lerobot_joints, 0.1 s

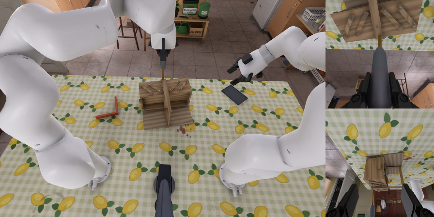R joints -5 -4 -12 121 33 77 61, 480 -326 254, 0 57 -82, -100 -1 0, 75. L joints 52 3 -14 97 -12 66 -137, 522 25 360, 32 2 -95, -3 100 1, 31. Camera -90 3 796, 55 2 -83, 4 -100 0
{"right_j1.pos": -4.6, "right_j2.pos": -4.4, "right_j3.pos": -11.9, "right_j4.pos": 121.5, "right_j5.pos": 33.5, "right_j6.pos": 76.6, "right_j7.pos": 61.4, "right_grip.pos": 84, "left_j1.pos": 51.5, "left_j2.pos": 3.1, "left_j3.pos": -14.0, "left_j4.pos": 96.7, "left_j5.pos": -12.1, "left_j6.pos": 66.5, "left_j7.pos": -137.2, "left_grip.pos": 35}

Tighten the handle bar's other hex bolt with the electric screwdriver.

{"right_j1.pos": -4.6, "right_j2.pos": -4.4, "right_j3.pos": -11.9, "right_j4.pos": 121.5, "right_j5.pos": 33.5, "right_j6.pos": 76.6, "right_j7.pos": 61.4, "right_grip.pos": 84, "left_j1.pos": 51.6, "left_j2.pos": 2.7, "left_j3.pos": -14.0, "left_j4.pos": 98.8, "left_j5.pos": -12.6, "left_j6.pos": 64.5, "left_j7.pos": -136.6, "left_grip.pos": 1}
